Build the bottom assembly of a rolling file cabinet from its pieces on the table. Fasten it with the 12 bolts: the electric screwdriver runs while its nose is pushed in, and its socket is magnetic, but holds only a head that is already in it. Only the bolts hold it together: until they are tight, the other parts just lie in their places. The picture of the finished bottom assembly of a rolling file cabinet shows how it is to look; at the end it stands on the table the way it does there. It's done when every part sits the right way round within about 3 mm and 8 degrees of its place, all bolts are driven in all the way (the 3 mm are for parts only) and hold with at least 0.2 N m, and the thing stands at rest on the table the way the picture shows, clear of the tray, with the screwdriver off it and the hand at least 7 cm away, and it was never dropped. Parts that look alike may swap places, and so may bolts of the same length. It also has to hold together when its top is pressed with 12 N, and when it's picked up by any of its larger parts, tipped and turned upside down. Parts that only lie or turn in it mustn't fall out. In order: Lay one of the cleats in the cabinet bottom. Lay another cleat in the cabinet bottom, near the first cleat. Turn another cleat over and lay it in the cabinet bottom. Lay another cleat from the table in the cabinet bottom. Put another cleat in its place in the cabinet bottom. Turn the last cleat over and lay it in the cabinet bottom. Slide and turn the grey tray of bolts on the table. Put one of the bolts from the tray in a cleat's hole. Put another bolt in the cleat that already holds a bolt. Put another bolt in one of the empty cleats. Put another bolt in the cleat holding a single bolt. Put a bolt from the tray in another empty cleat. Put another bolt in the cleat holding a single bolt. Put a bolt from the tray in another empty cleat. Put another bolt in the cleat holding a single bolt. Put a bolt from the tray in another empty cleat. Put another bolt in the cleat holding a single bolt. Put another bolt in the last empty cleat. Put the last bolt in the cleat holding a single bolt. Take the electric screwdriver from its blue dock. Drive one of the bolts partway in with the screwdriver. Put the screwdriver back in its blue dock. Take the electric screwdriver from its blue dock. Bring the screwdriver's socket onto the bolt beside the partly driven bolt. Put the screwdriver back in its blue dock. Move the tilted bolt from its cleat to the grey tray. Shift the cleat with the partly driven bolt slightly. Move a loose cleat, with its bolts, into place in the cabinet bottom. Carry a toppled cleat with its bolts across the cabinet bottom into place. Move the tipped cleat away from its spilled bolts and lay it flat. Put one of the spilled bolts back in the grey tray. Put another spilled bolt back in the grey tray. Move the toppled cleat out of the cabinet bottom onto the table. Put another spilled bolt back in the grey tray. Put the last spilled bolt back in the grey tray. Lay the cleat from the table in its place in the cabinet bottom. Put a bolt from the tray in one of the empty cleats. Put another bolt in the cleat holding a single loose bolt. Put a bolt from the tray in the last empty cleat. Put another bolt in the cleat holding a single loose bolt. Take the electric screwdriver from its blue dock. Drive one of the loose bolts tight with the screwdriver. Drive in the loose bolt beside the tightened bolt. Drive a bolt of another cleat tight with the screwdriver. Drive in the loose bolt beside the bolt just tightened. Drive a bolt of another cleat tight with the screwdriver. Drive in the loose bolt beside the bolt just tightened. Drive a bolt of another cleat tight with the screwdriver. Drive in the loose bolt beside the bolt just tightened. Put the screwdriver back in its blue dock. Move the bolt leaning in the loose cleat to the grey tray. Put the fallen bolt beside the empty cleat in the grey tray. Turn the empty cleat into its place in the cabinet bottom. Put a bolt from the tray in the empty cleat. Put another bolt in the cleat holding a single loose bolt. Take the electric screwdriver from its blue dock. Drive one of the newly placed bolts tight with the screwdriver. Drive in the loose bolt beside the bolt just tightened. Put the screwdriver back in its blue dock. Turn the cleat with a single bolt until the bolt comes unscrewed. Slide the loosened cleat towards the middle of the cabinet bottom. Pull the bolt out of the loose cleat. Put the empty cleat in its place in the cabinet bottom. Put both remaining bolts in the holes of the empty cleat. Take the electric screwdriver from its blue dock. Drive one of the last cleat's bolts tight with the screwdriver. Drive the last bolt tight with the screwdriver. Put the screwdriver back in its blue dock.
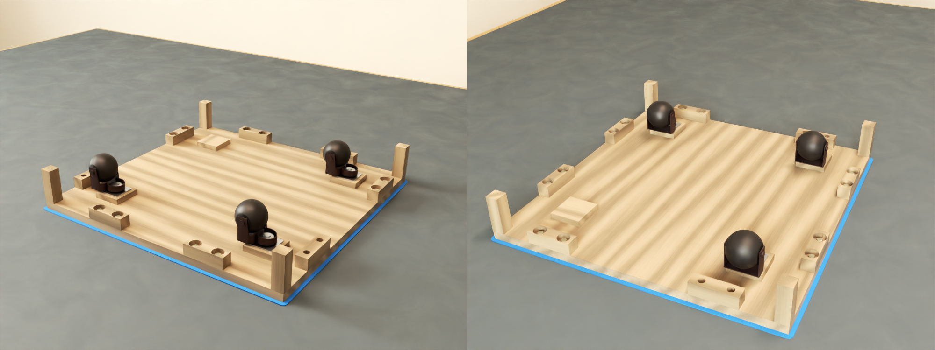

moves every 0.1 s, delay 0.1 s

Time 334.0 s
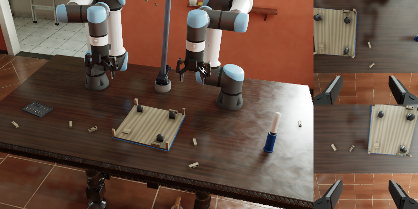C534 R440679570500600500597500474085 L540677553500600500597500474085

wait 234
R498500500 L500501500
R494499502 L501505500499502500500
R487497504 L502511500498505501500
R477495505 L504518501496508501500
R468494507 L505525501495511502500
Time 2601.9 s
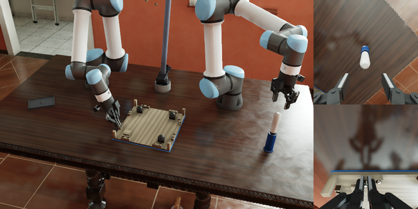C534 R451759586535593488532500595006 L637700546498600499544500410062

hold
hold
hold
hold
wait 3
R500500500500500500515
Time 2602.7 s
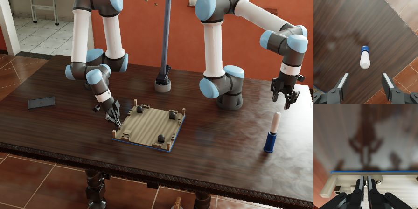C534 R451759586535593488532500595006 L637700546498600499544500410062

R500500500500500500505
hold
hold
hold
hold
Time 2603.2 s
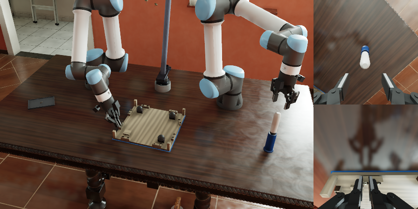C534 R451759586535593488532500595011 L637700546498600499544500410062

hold
hold
hold
hold
hold
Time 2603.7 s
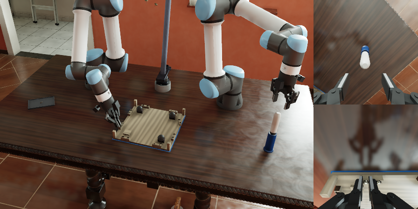C534 R451759586535593488532500595011 L637700546498600499544500410062

hold
hold
hold
hold
hold
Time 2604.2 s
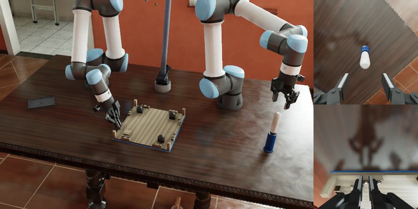C534 R451759586535593488532500595011 L637700546498600499544500410062

hold
hold
hold
hold
hold
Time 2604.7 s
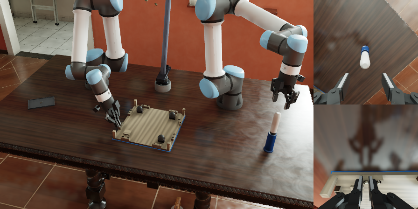C534 R451759586535593488532500595011 L637700546498600499544500410062

hold
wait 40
R500499500 L500501500
R500497500 L500504501
R498493501 L501509501501500499500
R493487502500501501500 L501512501
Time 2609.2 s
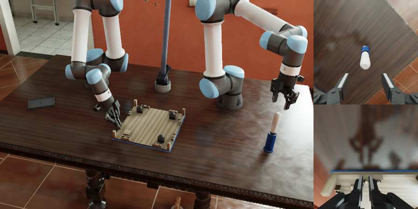C534 R451757586535593488532500595011 L638701546499600499544500410062

R487480503500502502500 L500513501501500499500
R479474505501504503500 L499511500
R471469506502506504500 L499509500500500499500
R464465508503507505500
R461465510503507506500 L500501500
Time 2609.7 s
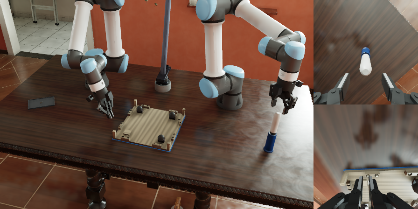C534 R438743589529595487540501592011 L637707547500600500544500410062

R459466511504507507500
R458467511504507506500
R457467512504507506500
R455468513504508506500
R455470511504508506500
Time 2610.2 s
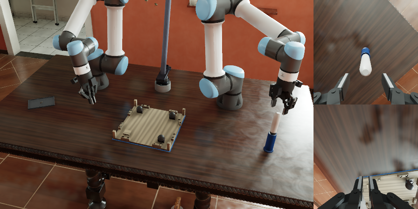C534 R415725596517598488552501585011 L637707546500600500544500410062

R454471511505507506500
R454472511505507506500
R454473512505507506500
R453475511505507506500
R454477511505508506500
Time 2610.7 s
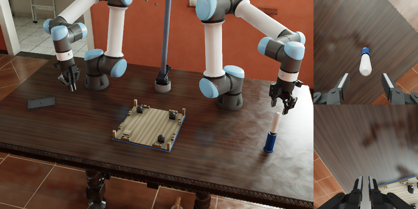C534 R393711602508599493562500578011 L637707546500600500544500410062

R458480511505507505500
R464482510504505504500
R474487507503504503500
R484493505502503502500
R493498502
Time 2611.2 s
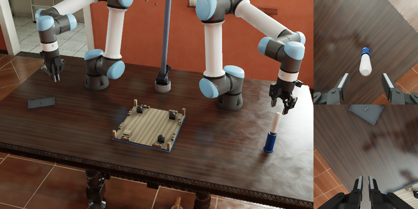C534 R375702607501600499570501571011 L637707546500600500544500410062

R498499501501500501500
R500500500
hold
hold
hold
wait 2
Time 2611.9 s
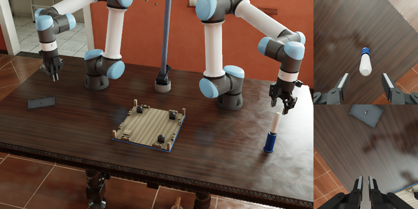C534 R373701607500600500570500571011 L637707546500600500544500410062

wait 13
L500501500
L500504500
L500508500
L500514500
L500519500
L500520499
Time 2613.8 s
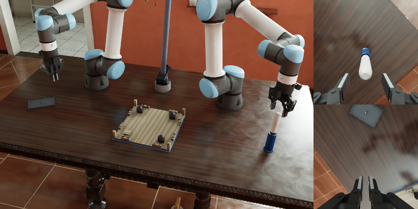C534 R373701607500600500570500571011 L637711546500600500544500410062

L499519500
L500517500
L501515500
L501511500
L500507501
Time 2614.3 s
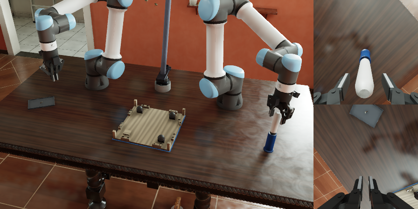C534 R373701607500600500570500571011 L638721546500600500544500410062

L500503500
L500501500
hold
L500500500500500500460
L500500500500500500460
L500500500500500500460
